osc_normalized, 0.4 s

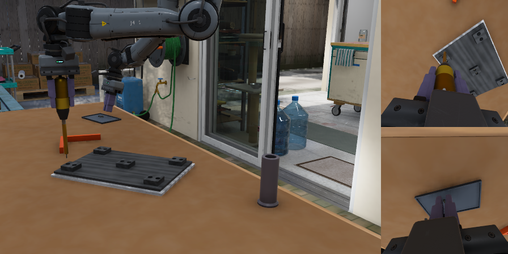R 230 -526 37, 27 10 -96, -34 94 1, 8. L 449 62 192, 0 1 -100, -100 -2 0, 35. Base. Camera 517 1144 400, -36 -90 -26, -93 37 1

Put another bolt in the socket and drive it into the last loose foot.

[0.015, 0.010, 0.000, -0.024, 0.008, 0.422, 0.54, -0.006, 0.139, -0.034, 0.000, 0.000, 0.000, 0.45, 0.000, 0.000, 0.000]
